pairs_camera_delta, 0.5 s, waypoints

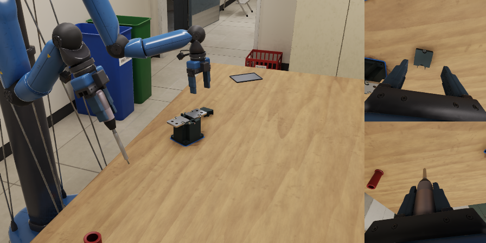R -207 -22 1057, 40 87 29, 35 -44 83, 35. L 76 -142 1627, 9 92 38, 71 -33 62, 75. Base. Camera 737, -2 -89 -46

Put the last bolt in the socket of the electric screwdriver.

R: position x=-1 y=+0 z=-1 rotation rx=+0.1 ry=+0.0 rz=+0.0 grip=-8 | L: position x=+0 y=+0 z=-2 rotation rx=+0.1 ry=-0.6 rz=+0.2
